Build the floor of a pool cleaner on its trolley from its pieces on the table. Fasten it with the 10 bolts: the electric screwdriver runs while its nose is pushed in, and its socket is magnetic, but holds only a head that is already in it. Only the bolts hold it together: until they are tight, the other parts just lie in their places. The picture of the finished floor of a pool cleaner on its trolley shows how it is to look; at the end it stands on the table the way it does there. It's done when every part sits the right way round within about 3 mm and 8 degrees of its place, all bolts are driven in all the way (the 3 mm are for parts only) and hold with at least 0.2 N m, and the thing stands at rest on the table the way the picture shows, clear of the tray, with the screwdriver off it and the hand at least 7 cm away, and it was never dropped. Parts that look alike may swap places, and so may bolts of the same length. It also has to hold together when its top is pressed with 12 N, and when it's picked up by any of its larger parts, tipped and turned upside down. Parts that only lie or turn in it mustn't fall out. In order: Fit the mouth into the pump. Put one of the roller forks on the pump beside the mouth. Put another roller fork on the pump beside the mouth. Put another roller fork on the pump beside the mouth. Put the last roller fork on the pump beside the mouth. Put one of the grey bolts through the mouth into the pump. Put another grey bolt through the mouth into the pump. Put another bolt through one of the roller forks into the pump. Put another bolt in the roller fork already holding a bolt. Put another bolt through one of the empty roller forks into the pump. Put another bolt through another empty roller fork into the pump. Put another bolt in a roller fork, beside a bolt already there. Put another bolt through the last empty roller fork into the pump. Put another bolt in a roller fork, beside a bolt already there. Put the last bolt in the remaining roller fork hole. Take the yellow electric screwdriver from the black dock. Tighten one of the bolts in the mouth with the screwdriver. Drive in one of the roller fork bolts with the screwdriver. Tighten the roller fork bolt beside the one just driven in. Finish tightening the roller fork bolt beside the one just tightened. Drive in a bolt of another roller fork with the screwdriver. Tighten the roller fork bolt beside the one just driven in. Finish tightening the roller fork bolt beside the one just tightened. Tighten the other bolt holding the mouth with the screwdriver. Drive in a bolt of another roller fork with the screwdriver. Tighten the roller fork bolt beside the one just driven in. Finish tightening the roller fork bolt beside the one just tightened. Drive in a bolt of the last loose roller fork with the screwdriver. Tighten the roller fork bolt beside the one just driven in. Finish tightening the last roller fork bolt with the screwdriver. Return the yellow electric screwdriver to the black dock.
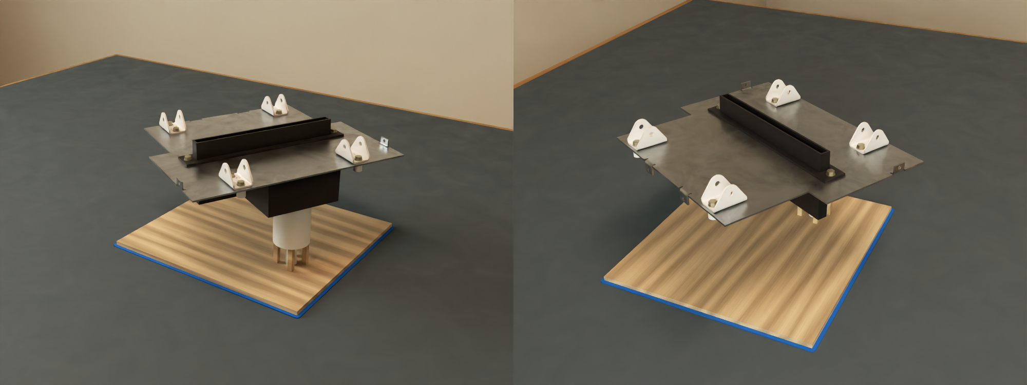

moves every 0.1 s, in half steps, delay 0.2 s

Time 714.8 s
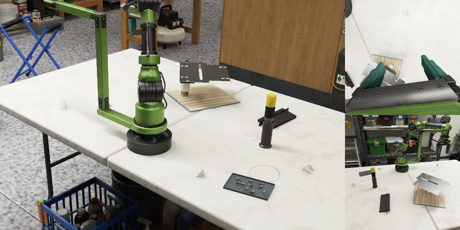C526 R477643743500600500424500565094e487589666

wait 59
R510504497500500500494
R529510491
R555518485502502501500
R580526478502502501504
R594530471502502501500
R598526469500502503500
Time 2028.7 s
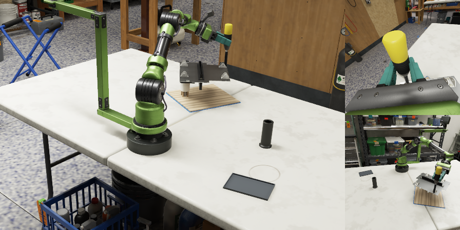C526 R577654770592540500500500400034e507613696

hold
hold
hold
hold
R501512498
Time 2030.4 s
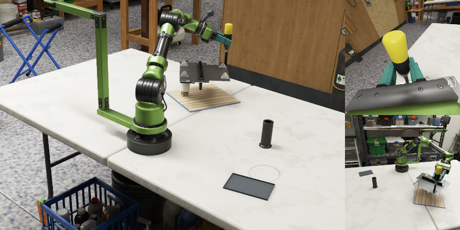C526 R577651770592540499499500400034e507613696

R492450470e499462467
R486476441
R483492421
R480500412
R479504406
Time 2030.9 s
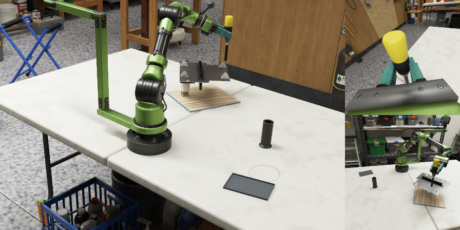C526 R574642759592540500500500400034e506602685

R480506407
R482506418
R484504432
R490508456
R497510480
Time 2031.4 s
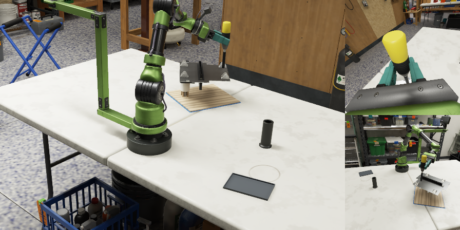C526 R569644735592540500500500400034e501590667

R499508494
hold
hold
hold
hold
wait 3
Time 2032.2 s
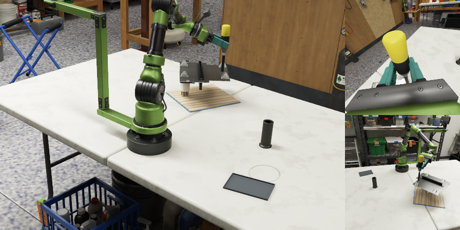C526 R569645734591540499499500400034e501590665

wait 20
R500506500
R503516500
R504522498
R503520500
R500516500
R500510500
R500506500
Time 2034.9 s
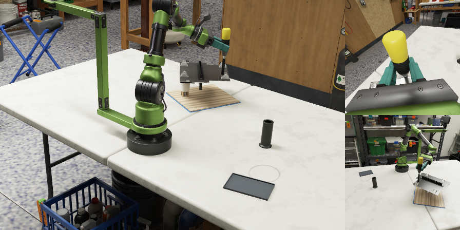C526 R570650734592540499499500400034e501591667

R501504498
R500506500
R500508500
R500510500
R500512500
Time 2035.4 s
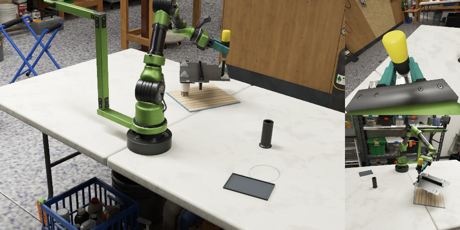C526 R570651734591540500499500400034e502591668

R498512499
R498512499
R500512500
hold
hold
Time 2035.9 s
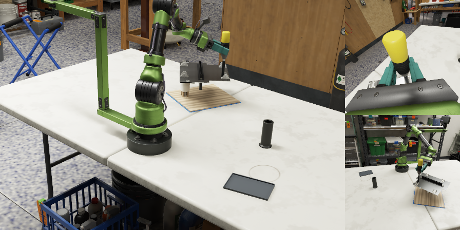C526 R570653734592540499499500400034e502591668

hold
hold
hold
hold
hold
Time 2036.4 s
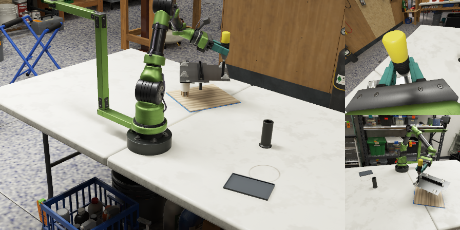C526 R570653734592540499499500400034e502591668

hold
hold
hold
hold
R498502499
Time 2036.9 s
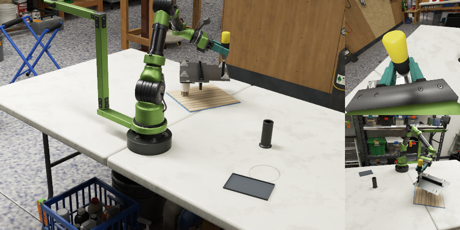C526 R570653734592540499499500400034e502591669

R498496499
hold
hold
hold
hold
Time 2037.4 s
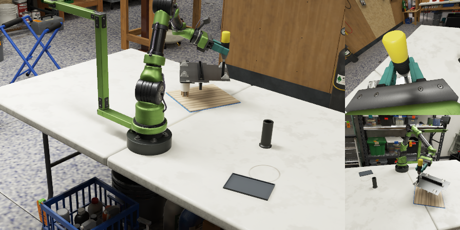C526 R570652734592540500499500400034e502591668

hold
hold
hold
hold
hold
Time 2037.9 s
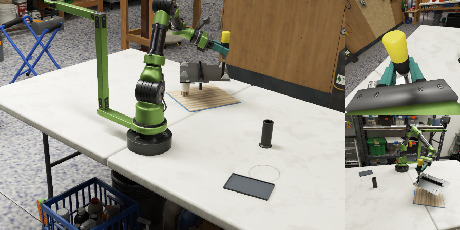C526 R570652734592540500499500400034e502591668

hold
hold
hold
hold
hold
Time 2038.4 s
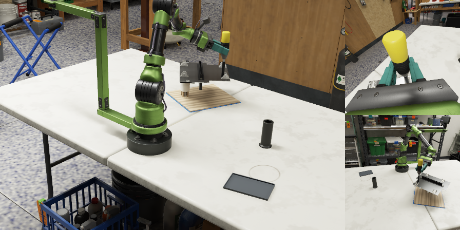C526 R570652734592540500499500400034e502591668

hold
hold
hold
hold
hold
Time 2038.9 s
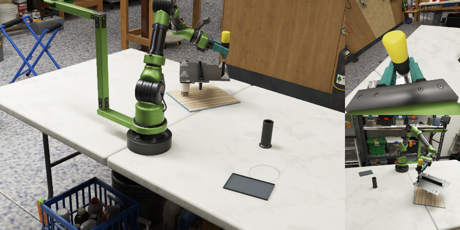C526 R570652734592540500499500400034e502591668

hold
hold
hold
hold
hold
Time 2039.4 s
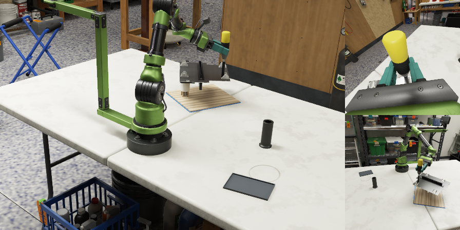C526 R570652734592540500499500400034e502591668

hold
hold
hold
hold
hold
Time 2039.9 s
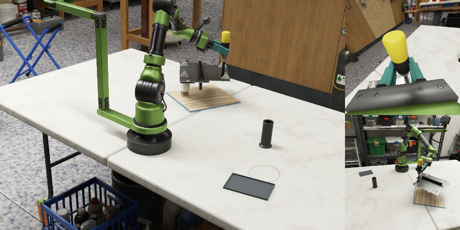C526 R570652734592540500499500400034e502591668

R500494500
R500476500
R503456500
R516454499
R528466498
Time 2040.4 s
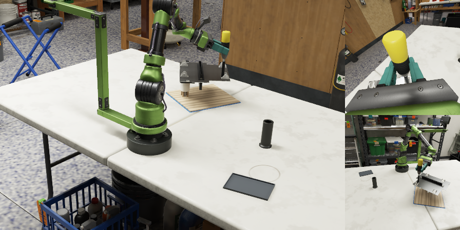C526 R570649734592540499499500400034e501590666

R523488499
R511506498
hold
hold
hold
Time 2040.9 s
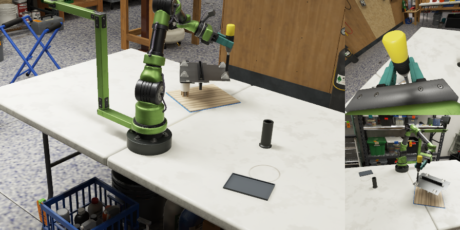C526 R574645733591540499499500400034e502590666

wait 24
R499500502500500497500
R490502500500500490500
R481506499501500481500
R477506498502500477500
R477508498502500477500
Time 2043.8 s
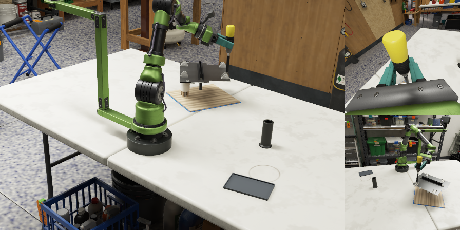C526 R572646733594534500499500400034e501590667

R480510498502500480500
R485510497502500484500
R494512498
R500512500
hold
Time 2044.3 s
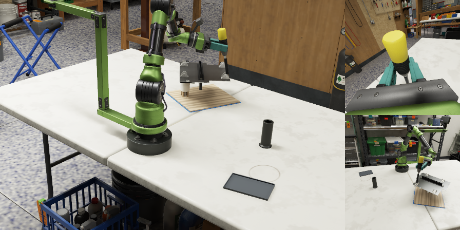C526 R568648733598519500500502400034e499592671

hold
R500500500
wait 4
R502500501
R502502501
R503504502
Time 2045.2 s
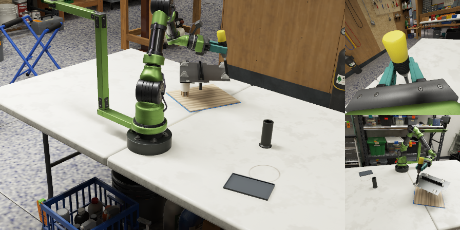C526 R568650733598519500500502400034e500592672

R502506501
R502506501
R502506501
R502508501
R502510501
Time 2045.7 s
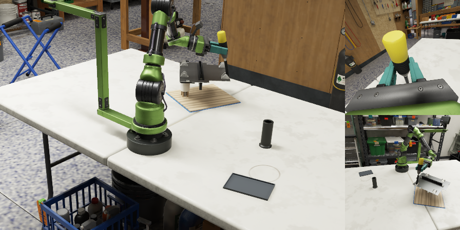C526 R569651733598519500500502400034e500593673

R503510500
R502508501
hold
hold
hold
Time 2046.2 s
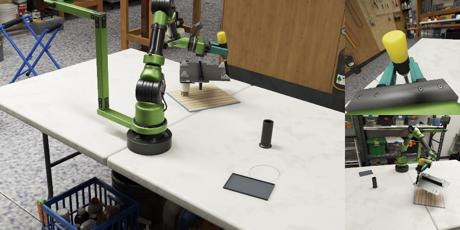C526 R569652733598518500500502400034e500593673

hold
hold
hold
hold
R502502501
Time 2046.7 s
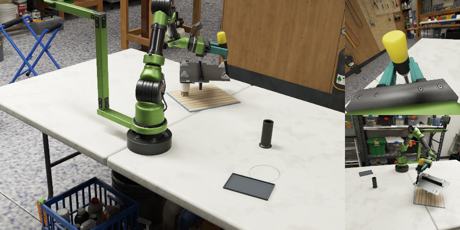C526 R569652733598518500500502400034e500593673

R500500500
R499496502
R499494502
hold
hold
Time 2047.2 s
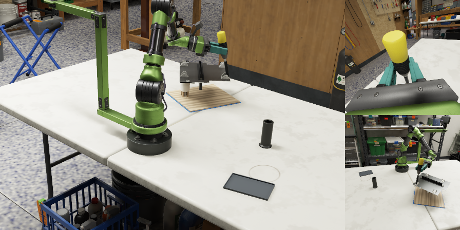C526 R569651733598518500500502400034e500593673

hold
R500502500
R500502497
R498502496
R500502497
R503502500
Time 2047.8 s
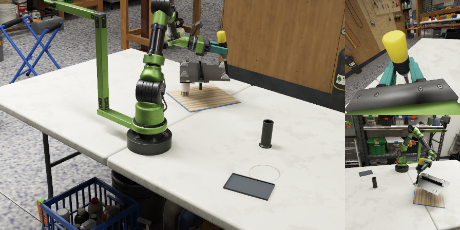C526 R568651733598518500500502400034e500593672

R504502501
R505500503
R502498504
R499498504
R498498506
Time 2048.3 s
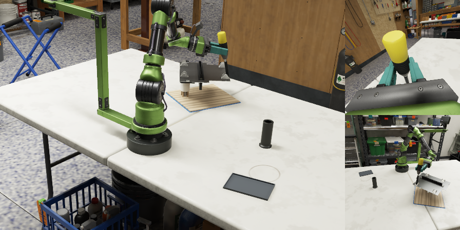C526 R569652733598519500500502400034e500593673

R497498505
R496498502
R494498501
R496498499
R497498498
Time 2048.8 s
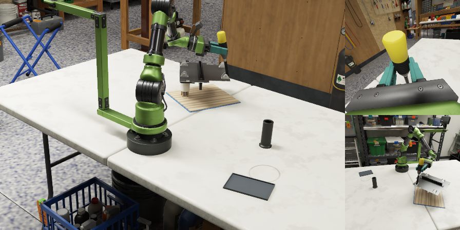C526 R568651734598518500500502400034e500593673

R500500497
R502500497
R504500498
hold
R502500501
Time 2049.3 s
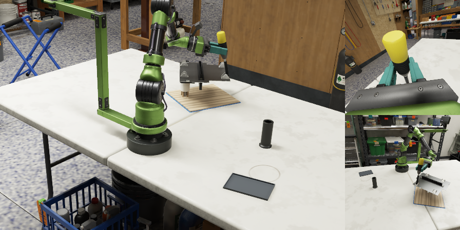C526 R569651733598519500500502400034e500593673

R500502503
R500506503
R502508501
hold
hold
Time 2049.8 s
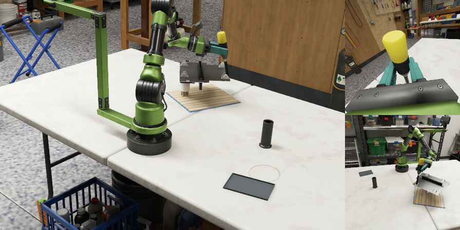C526 R569652733598518500500502400034e500593673

hold
hold
hold
hold
hold
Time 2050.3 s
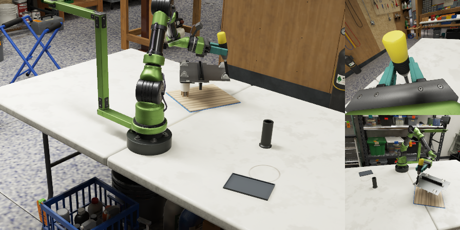C526 R569652733598518500500502400034e500593674

hold
R500500500
R500496500
R500496500
R502494501500500503500
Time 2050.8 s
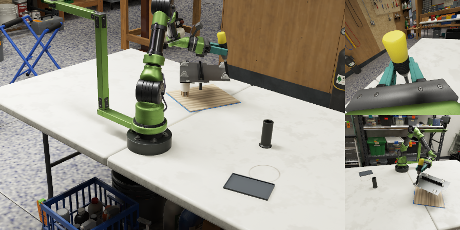C526 R569652733598518500500502400034e500593673

R504494501501500506500
R509494501500500507500
R509496501500498507500
R509498501500498507500
R510500500500500507500
